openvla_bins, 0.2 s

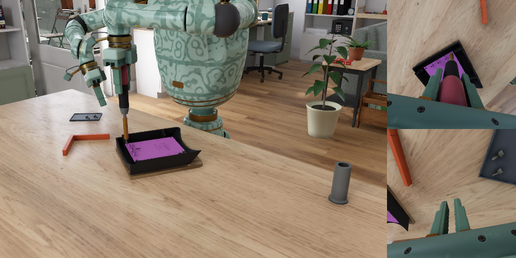R -340 -97 1450, 34 93 13, -35 -1 94, 12. L -208 -121 1142, -1 93 37, 37 -34 87, 34. Base. Camera 1284, 0 -93 -37

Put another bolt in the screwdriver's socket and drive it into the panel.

122 128 137 146 155 145 27 128 128 128 128 128 128 56 128 128 128
